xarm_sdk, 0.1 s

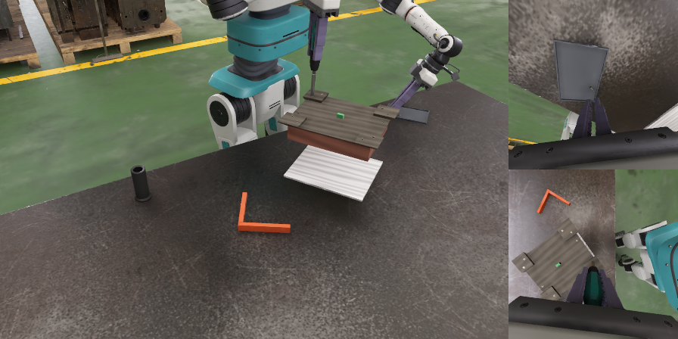R 342 -144 324, -2 -2 -100, -88 48 0, 27. L 434 242 44, -40 -31 -86, 60 -80 1, 8. Base. Camera 1045 -1125 802, -56 58 -59, 72 69 0
right.set_servo_cartesian([342.3, -144.1, 324.5, 179.9, -1.6, -118.6])
right.set_gripper_position(178)
left.set_servo_cartesian([434.0, 241.8, 44.0, 179.6, 30.1, 36.9])
left.set_gripper_position(53)
base.move(0.0, 0.0, 0.0)

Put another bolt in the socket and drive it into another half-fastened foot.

right.set_servo_cartesian([342.2, -144.0, 322.6, 179.9, -1.7, -118.9])
right.set_gripper_position(0)
left.set_servo_cartesian([434.1, 242.0, 43.6, 179.6, 30.1, 36.9])
left.set_gripper_position(60)
base.move(0.0, -0.1, 0.0)
